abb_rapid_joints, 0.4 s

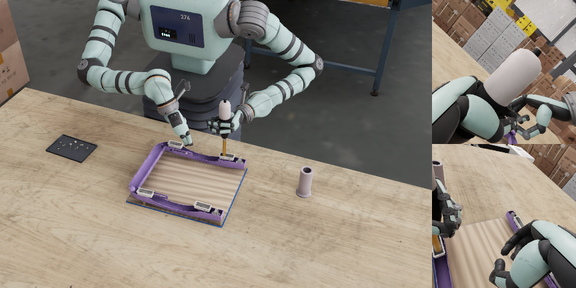R joints 70 9 -58 89 79 -86 78, 404 175 149, -35 16 -92, 76 62 -18, 2, tips 15 29 90, 15 50 91, 5 37 62. L joints -27 40 -6 136 5 -3 120, 351 220 187, 50 -87 1, -87 -50 4, 0, tips 13 -31 102, 17 -36 103, 4 -35 101. Torso joints 240. Base. Camera 1477 688 1132, -71 -28 -64, -37 93 1
T_ROB_R: MoveAbsJ [70.2,9.5,-57.7,89.0,78.6,-86.4,77.6], vmax, fine, tool0;
T_ROB_R: g_MoveTo 2.0;
T_ROB_R: Set_thumb [15.0,28.8,90.4];
T_ROB_R: Set_index [15.3,50.3,91.4];
T_ROB_R: Set_middle [4.8,36.5,62.1];
T_ROB_L: MoveAbsJ [-27.3,40.1,-6.0,136.4,4.6,-2.6,119.8], vmax, fine, tool0;
T_ROB_L: g_MoveTo 0.0;
T_ROB_L: Set_thumb [13.0,-30.7,101.9];
T_ROB_L: Set_index [17.3,-36.4,103.0];
T_ROB_L: Set_middle [3.6,-35.4,100.8];
Set_torso [239.9];
Set_base [0.0,0.0,0.0];

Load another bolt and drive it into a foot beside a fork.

T_ROB_R: MoveAbsJ [69.6,10.7,-57.6,90.4,79.0,-86.4,76.6], vmax, fine, tool0;
T_ROB_R: g_MoveTo 2.2;
T_ROB_R: Set_thumb [14.9,29.0,89.9];
T_ROB_R: Set_index [15.2,50.2,91.3];
T_ROB_R: Set_middle [4.7,36.6,62.3];
T_ROB_L: MoveAbsJ [-27.3,39.9,-6.1,136.3,4.5,-2.4,119.8], vmax, fine, tool0;
T_ROB_L: Set_thumb [18.2,-47.9,95.8];
T_ROB_L: Set_index [14.3,-14.4,89.0];
T_ROB_L: Set_middle [3.7,-35.2,100.9];
